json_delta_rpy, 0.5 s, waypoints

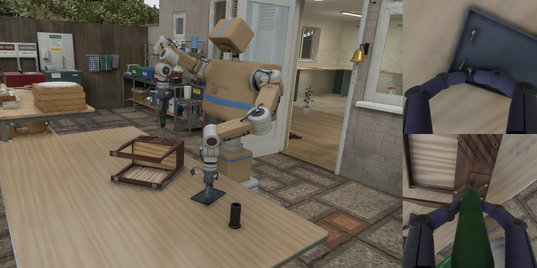R 381 -127 299, 0 -1 -100, -71 -71 1, 22, tips 0 -18 145, 0 21 146. L 388 307 7, 2 3 -100, -72 -69 -3, 10, tips 0 13 130, 0 -13 130. Base. Camera 1124 1257 654, -56 -78 -28, -82 57 4

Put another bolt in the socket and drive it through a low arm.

{"right": {"position": {"x": -1.0, "y": -1.0, "z": -10.3}, "rotation": {"roll": -0.1, "pitch": 0.2, "yaw": 0.1}, "grip": 0.06, "thumb": {"thumb_x": 0.0, "thumb_y": 27.0, "thumb_z": -13.4}, "index": {"index_x": 0.0, "index_y": -40.2, "index_z": -21.9}}, "left": {"position": {"x": -0.5, "y": 0.3, "z": -8.6}, "rotation": {"roll": -0.1, "pitch": -0.2, "yaw": 0.0}, "thumb": {"thumb_x": 0.0, "thumb_y": -0.1, "thumb_z": 0.0}, "index": {"index_x": 0.0, "index_y": 0.7, "index_z": 0.0}}, "base": {"forward": 0.0, "left": -0.2, "turn_left": 0.0}}
